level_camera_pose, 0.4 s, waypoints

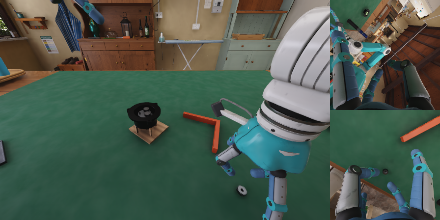R 154 232 115, 0 100 0, 99 0 -11, 27, tips 0 -24 117, 76 0 122, 0 17 112, -76 0 122. L -97 -107 250, 100 4 5, -5 -2 100, 17, tips 0 15 123, 95 0 110, 0 -15 123, -96 0 108. Base. Head -3 35. Camera 289, 0 58 82, 100 0 0
R538558279500600500599500489027t500500500i500500500m500500500r500500500 L476473312600504505495498600017t500500500i500500500m500500500r500500500 B500500500 E500500

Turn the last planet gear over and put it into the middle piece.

R541561276500600500600500490015t500509490m500496493r501500501 L477472313600500505495500600017t500501501i501500499
